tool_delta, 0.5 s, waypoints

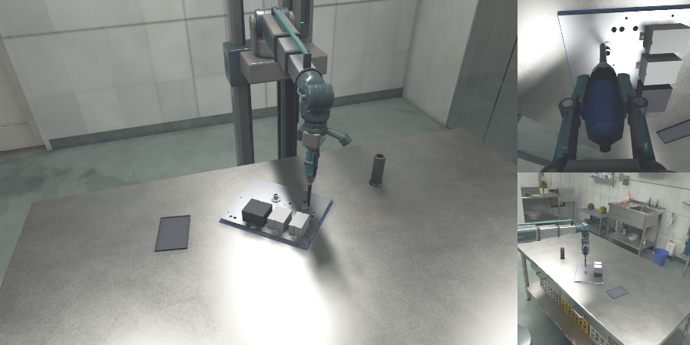R 133 665 982, -5 100 -2, -45 -4 -89, 30. Base. Camera 831, -2 57 82, 100 4 0

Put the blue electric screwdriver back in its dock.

R500500505500500500490
